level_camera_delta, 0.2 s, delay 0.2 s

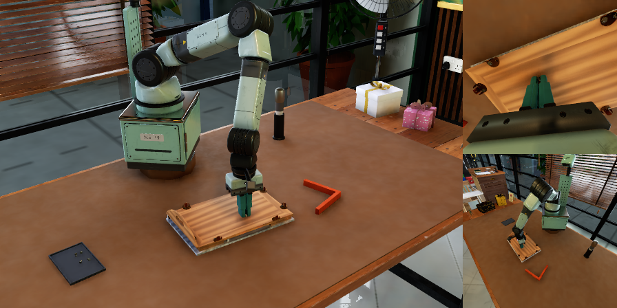R 20 839 1303, 0 100 0, -93 0 -36, 6. Camera 875, -1 45 89, 100 2 0

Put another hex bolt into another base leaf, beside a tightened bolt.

R499500500500500500515
